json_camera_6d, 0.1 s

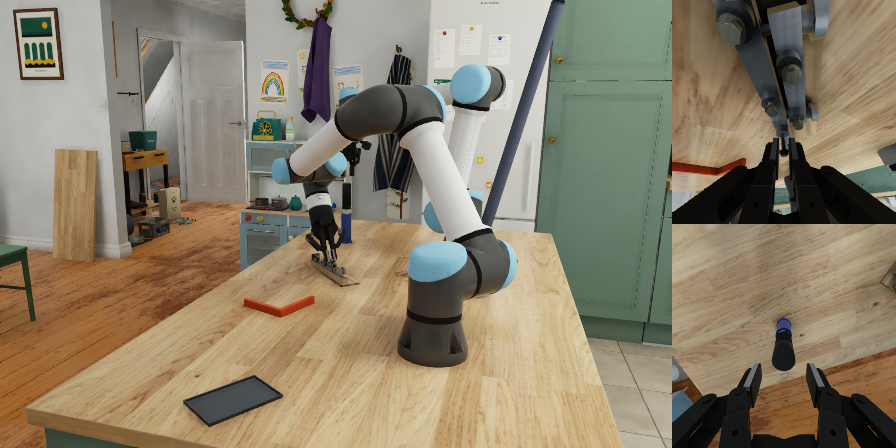R 44 -198 2063, -1 98 22, -60 16 -78, 50. L -18 92 1679, 21 93 -31, 96 -14 24, 10. Camera 522, 1 -98 -21
{"right": {"position": [0.044, -0.198, 2.063], "rotation": [0.797, 0.141, -0.588, -0.604, 0.165, -0.780], "gripper": 0.050}, "left": {"position": [-0.018, 0.092, 1.679], "rotation": [-0.180, 0.353, 0.918, 0.961, -0.136, 0.240], "gripper": 0.010}}

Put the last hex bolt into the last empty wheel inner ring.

{"right": {"position": [0.044, -0.198, 2.063], "rotation": [0.797, 0.141, -0.588, -0.604, 0.162, -0.780], "gripper": 0.050}, "left": {"position": [-0.018, 0.097, 1.680], "rotation": [-0.180, 0.352, 0.919, 0.961, -0.136, 0.240], "gripper": 0.000}}
